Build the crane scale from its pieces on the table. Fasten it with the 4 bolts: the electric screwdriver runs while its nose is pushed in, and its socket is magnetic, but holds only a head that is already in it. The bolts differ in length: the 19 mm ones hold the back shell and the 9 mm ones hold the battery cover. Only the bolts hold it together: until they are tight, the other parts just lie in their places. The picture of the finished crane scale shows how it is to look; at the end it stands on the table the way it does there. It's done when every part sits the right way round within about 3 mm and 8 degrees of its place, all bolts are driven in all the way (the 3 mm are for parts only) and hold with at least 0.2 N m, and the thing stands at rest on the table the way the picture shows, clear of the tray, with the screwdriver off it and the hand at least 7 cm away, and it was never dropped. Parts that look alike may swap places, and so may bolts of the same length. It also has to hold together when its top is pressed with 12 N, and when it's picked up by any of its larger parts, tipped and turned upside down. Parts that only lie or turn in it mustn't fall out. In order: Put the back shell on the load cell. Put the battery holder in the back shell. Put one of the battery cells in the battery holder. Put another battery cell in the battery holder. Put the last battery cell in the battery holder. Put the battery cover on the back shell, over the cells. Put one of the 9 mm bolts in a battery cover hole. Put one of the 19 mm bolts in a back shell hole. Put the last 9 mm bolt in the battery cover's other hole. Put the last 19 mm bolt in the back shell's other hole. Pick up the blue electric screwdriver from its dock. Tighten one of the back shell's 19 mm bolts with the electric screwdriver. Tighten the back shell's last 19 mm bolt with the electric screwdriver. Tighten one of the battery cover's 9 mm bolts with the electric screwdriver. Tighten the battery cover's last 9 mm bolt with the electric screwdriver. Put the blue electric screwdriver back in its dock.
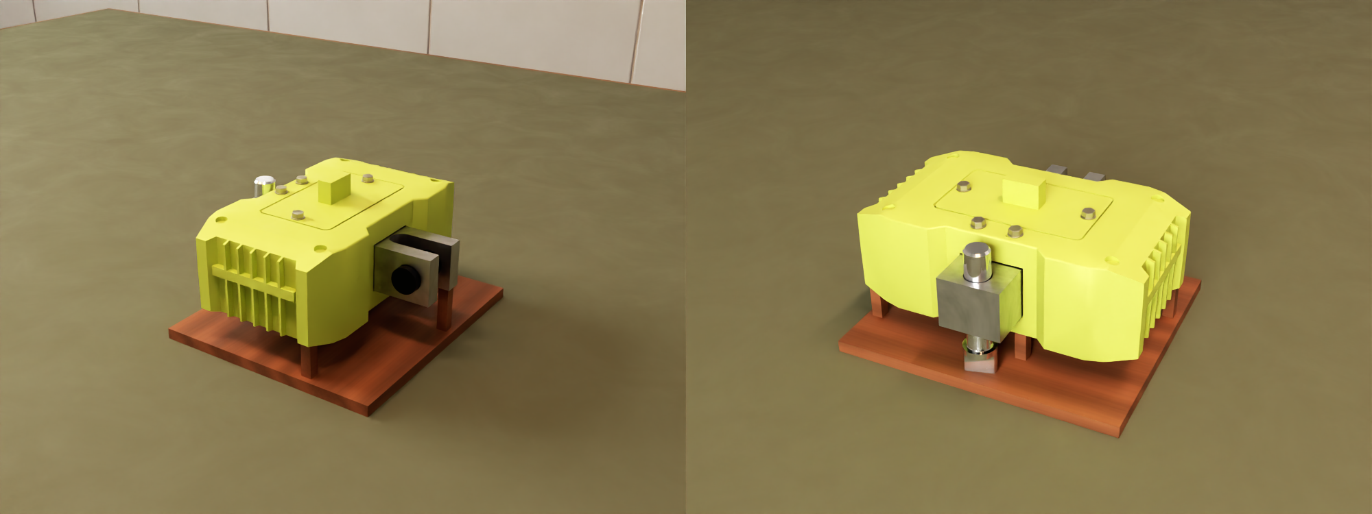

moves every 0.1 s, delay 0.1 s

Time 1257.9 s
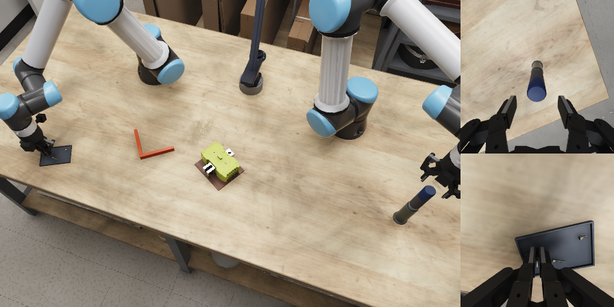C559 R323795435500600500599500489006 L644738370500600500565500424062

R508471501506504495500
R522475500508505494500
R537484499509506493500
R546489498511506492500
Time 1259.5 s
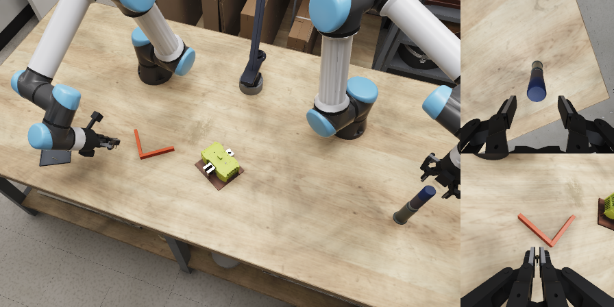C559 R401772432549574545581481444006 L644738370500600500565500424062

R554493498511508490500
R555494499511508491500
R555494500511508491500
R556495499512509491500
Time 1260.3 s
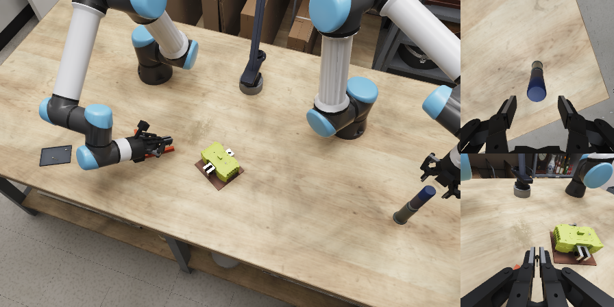C559 R449768430574543551562485423006 L644738370500600500565500424062

R555499495511509491500
R554499496511509491500
R554499496512509491500
R554500496512508491500
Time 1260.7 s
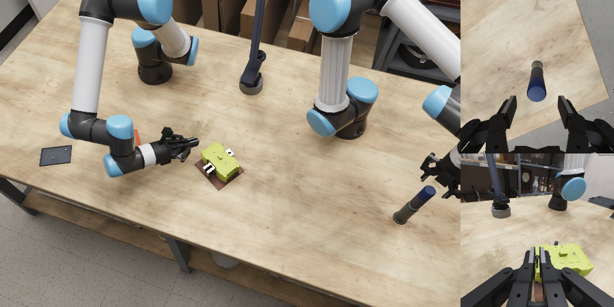C559 R473768428584524548551492414006 L644738370500600500565500424062

R548502496510508492500
R536509497507506494500
R523517498504504497500
R512519499
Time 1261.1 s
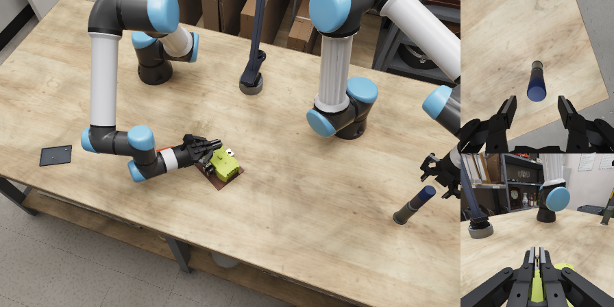C559 R488771427589512543544498410006 L644738370500600500565500424062

R504516500
R501509500
hold
hold
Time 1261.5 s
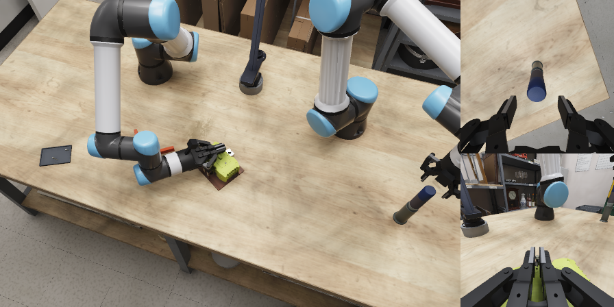C559 R490776427590512542543498410006 L644738371500600500565500424062

hold
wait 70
R500501500501500500500
R500502500502500501500
R501502500502500502500
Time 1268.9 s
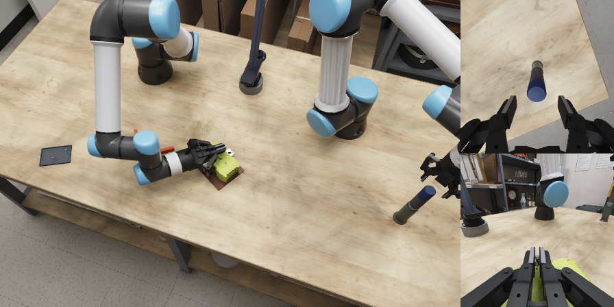C559 R490776427590512542543499410006 L644738370500600500565500424062

R501502500
R500503500
R500504500
R500504500
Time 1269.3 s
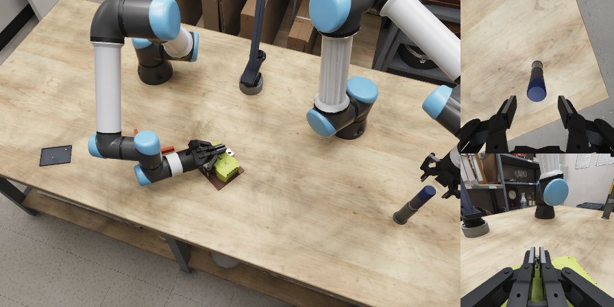C559 R490777427590513543543501410006 L644738370500600500565500424062

R500503500
R500503500
hold
R499501500
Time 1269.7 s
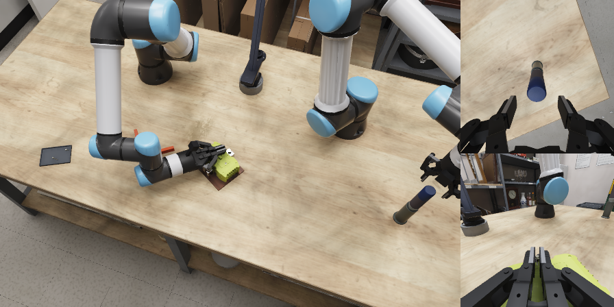C559 R490779427590513542543501410006 L644738370500600500565500424062

hold
hold
hold
hold
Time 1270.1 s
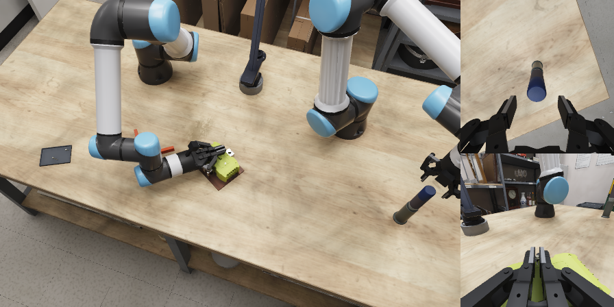C559 R490779427590513542543501410006 L644738370500600500565500424062

hold
hold
hold
hold
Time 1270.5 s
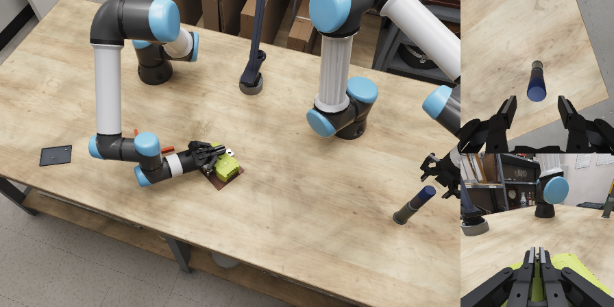C559 R490779427590513542543501410006 L644738370500600500565500424062

hold
hold
hold
hold
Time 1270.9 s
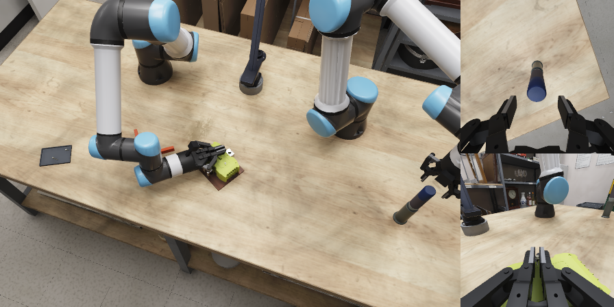C559 R490779427590513542543501410006 L644738370500600500565500424062

hold
hold
hold
hold
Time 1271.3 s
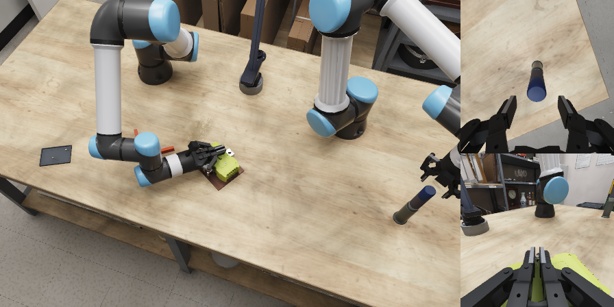C559 R490779427590513542543501410006 L644738370500600500565500424062

hold
hold
hold
hold
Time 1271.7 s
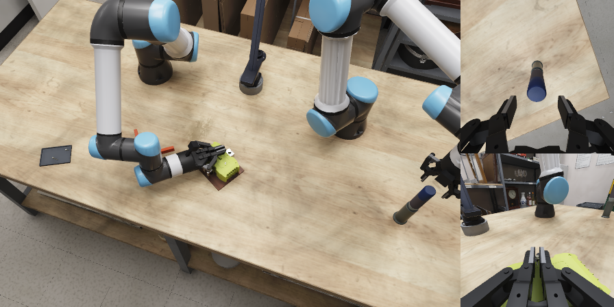C559 R490779427590513542543501410006 L644738370500600500565500424062

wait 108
R500500500500500500515
R500500500500500500505
hold
hold
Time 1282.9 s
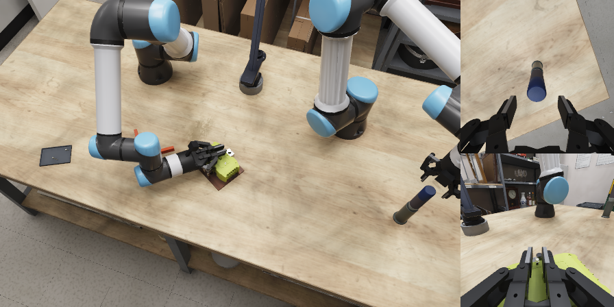C559 R490779427590513542543501410011 L644738370500600500565500424062

R500499500
R498495499
R494490498
R490483496494499499500
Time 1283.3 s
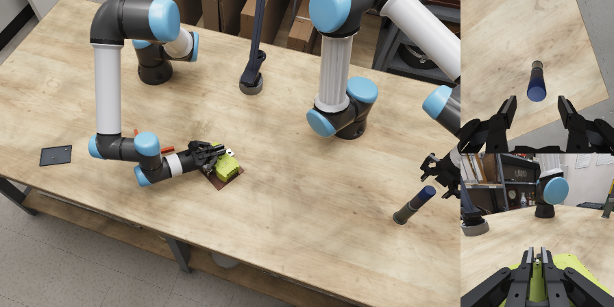C559 R489777426590513542543501410011 L644738370500600500565500424062

R486478495486498497505
R477482497479496496500
R468491500475495495500
R463497502473494495500
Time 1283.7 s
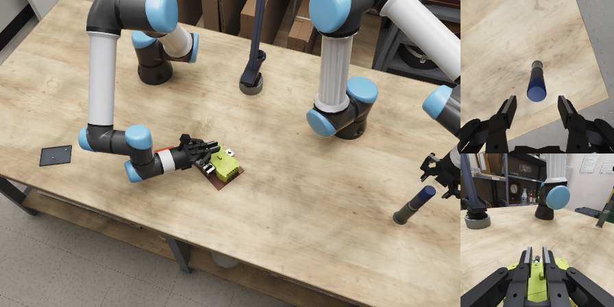C559 R481770425589519542546478414016 L644738370500600500565500424062

R462499503473494496500
R460500503472493497500
R459500504472492497500
R459500504472491498500
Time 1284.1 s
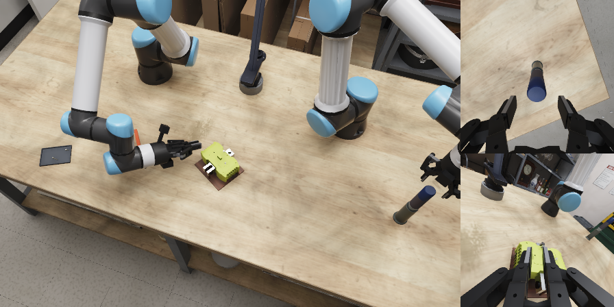C559 R464769426586531540550443435016 L644738370500600500565501424062

R459501504473491499500
R459501504473490499500
R458500504473489500500
R458500504474489501500
